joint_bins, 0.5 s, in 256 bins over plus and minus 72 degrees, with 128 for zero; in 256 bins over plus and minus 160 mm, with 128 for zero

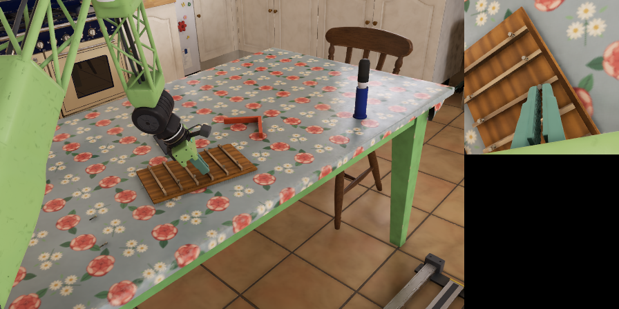R joints 5 47 118 -89 24 158, 809 -169 23, 20 -43 -88, -97 -24 -11, 6. Torso joints 609. Base. Camera -150 -360 633, 86 10 -50, 8 -99 -7

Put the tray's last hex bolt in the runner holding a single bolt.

128 128 128 127 128 129 0 128 128 128 128
